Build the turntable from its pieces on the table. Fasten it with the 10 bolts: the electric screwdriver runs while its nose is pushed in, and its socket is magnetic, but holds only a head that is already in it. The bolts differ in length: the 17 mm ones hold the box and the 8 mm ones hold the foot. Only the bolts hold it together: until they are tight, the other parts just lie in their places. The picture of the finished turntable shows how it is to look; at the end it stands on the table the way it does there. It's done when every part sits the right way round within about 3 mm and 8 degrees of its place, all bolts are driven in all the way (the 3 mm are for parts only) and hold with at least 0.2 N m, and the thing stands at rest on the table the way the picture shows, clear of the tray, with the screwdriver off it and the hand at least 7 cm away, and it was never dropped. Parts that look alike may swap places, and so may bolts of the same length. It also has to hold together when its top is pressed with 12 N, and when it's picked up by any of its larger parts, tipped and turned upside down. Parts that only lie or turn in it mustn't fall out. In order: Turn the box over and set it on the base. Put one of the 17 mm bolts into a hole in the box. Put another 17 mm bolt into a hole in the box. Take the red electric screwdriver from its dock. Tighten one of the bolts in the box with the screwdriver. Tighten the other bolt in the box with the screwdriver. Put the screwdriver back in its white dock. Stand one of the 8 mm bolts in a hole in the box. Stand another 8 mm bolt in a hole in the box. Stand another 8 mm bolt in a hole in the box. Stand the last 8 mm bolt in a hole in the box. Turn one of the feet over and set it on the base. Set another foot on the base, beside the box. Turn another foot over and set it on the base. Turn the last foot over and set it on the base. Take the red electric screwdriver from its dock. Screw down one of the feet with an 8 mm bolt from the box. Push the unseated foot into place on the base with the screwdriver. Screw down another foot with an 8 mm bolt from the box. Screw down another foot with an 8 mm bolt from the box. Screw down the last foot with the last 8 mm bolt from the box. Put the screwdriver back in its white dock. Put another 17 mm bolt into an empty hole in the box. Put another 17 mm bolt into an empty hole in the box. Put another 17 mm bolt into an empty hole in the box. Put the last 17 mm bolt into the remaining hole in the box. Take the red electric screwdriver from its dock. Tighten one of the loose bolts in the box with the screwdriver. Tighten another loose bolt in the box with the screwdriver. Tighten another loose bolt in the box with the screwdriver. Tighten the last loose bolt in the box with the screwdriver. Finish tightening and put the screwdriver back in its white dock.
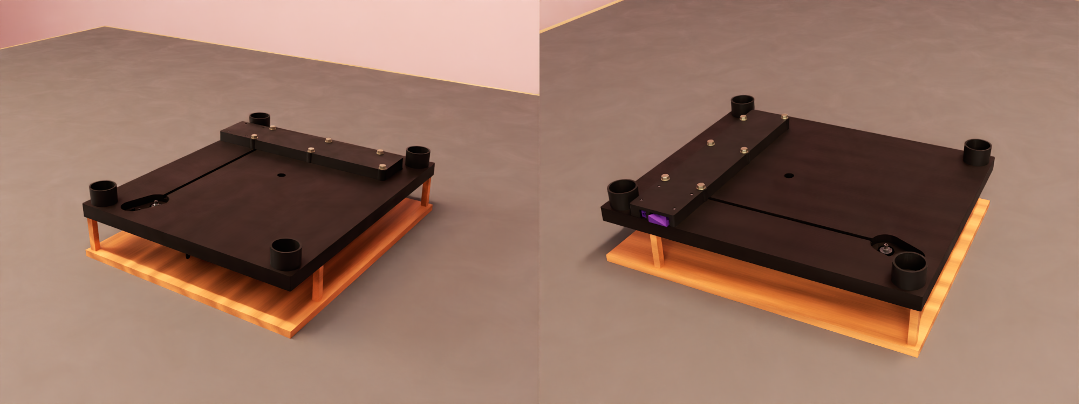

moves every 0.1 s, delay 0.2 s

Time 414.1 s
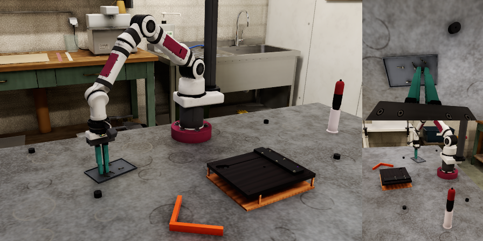C520 R436632491501600502417502444008

hold
hold
R500500500500500500492
hold
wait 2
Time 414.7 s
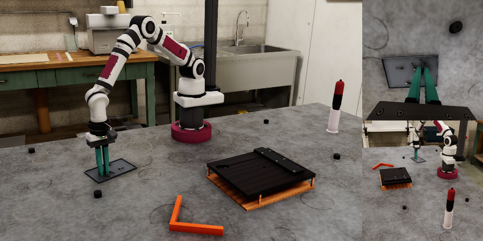C520 R436633491501600502417502444008

hold
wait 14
R500498500
R500493500
R503489498500497500500
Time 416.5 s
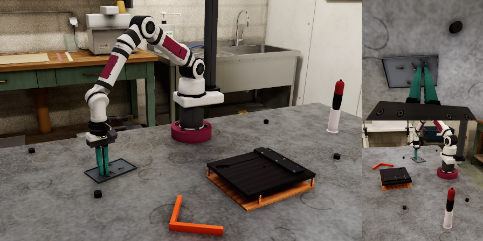C520 R436633491501600502417502444006

R507486494500491500500
R511487488500484500500
R517491483500476500500
R521495480500469500500
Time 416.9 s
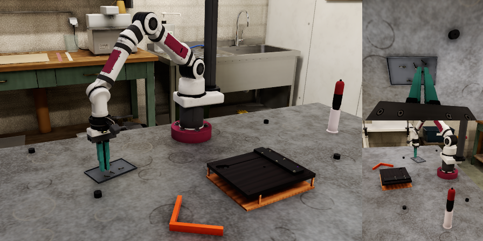C520 R438628489501600502423501436006

R524496479500467499500
R526497479500467498500
R527497480500467498500
R527497480499466499500
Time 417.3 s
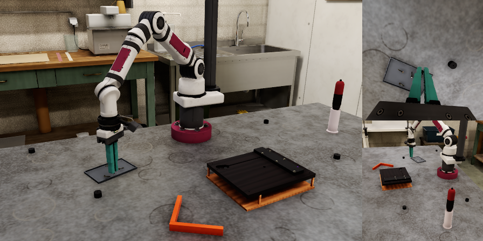C520 R447625479500600502459502409006

R527497481499466498500
R528496482500467498500
R529496483500467498500
R530496484501466497500
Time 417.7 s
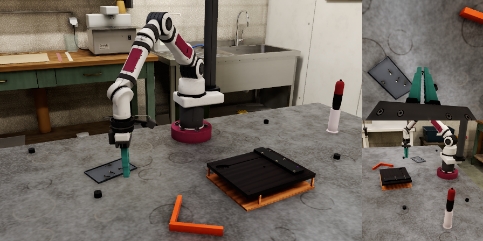C520 R459624470500600502510502401006

R530496485501466497500
R531497486501466497500
R531497486502467497500
R532496487503467497500
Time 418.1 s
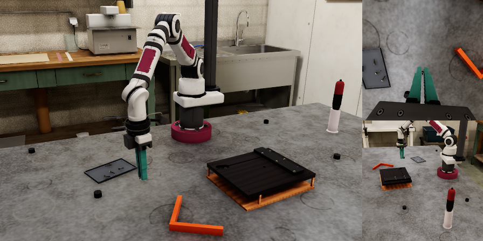C520 R472622462502600504558503419006

R532496489503466497500
R532497491504466497500
R532497491505467498500
R533497492505467499500
